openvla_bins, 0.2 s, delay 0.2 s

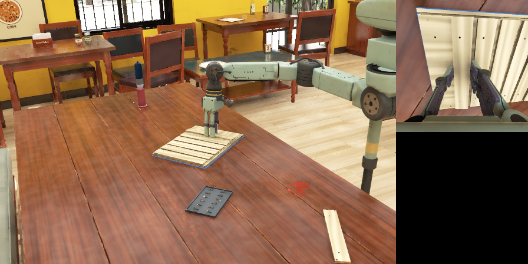R 59 -3 1687, -2 96 29, -52 24 -82, 35. Base. Camera 690, -5 -92 -39

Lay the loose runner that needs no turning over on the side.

128 128 128 128 128 128 106 128 128 128
